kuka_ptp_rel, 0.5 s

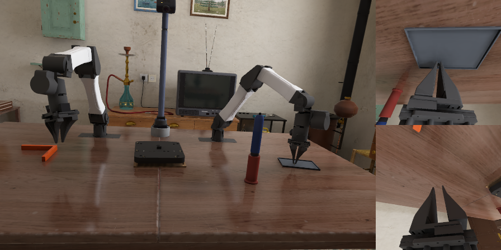R joints -7 28 73 68 78 -48, 471 -343 103, 21 19 -96, -68 74 -1, 18. L joints -36 35 81 59 80 -61, 393 555 22, 18 -9 -98, 42 91 0, 6. Camera 1360 -9 386, -97 11 -23, 10 99 7

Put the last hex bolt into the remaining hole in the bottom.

L: PTP_REL {A1 -0.45, A2 0.85, A3 -1.75, A4 5.79, A5 -1.63, A6 -27.35}
L: GRIP(5.0)
